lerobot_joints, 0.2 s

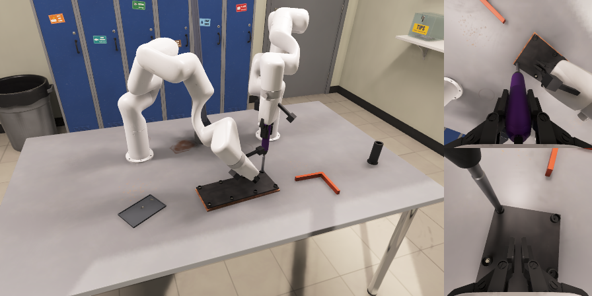R joints 47 27 -5 119 71 38 56, 414 91 44, -16 60 -79, 97 26 0, 10. L joints 35 -24 -4 141 -2 63 71, 360 157 221, 1 0 -100, 64 -77 0, 30. Camera 1318 -363 816, -80 28 -54, 32 95 2
{"right_j1.pos": 46.6, "right_j2.pos": 27.0, "right_j3.pos": -5.2, "right_j4.pos": 119.3, "right_j5.pos": 71.4, "right_j6.pos": 37.8, "right_j7.pos": 56.4, "right_grip.pos": 11, "left_j1.pos": 34.6, "left_j2.pos": -23.8, "left_j3.pos": -4.2, "left_j4.pos": 141.2, "left_j5.pos": -2.0, "left_j6.pos": 62.6, "left_j7.pos": 71.4, "left_grip.pos": 33}

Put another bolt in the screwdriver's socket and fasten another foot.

{"right_j1.pos": 46.5, "right_j2.pos": 27.4, "right_j3.pos": -5.0, "right_j4.pos": 119.3, "right_j5.pos": 71.7, "right_j6.pos": 37.5, "right_j7.pos": 56.0, "right_grip.pos": 11, "left_j1.pos": 34.6, "left_j2.pos": -23.7, "left_j3.pos": -4.2, "left_j4.pos": 141.4, "left_j5.pos": -2.0, "left_j6.pos": 62.3, "left_j7.pos": 71.4, "left_grip.pos": 0}
